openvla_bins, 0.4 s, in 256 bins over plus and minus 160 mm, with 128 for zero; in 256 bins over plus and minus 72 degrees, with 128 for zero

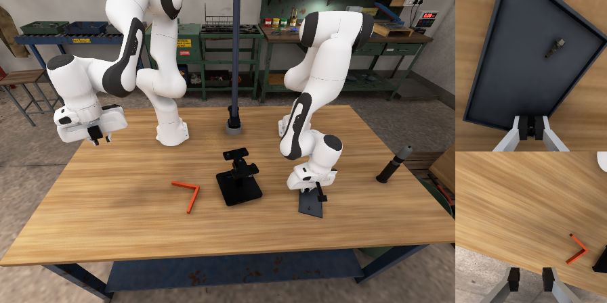R -456 -41 745, -2 73 69, 88 -31 36, 28. L 349 169 915, -8 73 68, -98 7 -19, 8. Camera 770, 1 -72 -69

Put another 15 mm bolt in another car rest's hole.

128 128 128 128 128 128 89 118 107 103 140 110 113 18
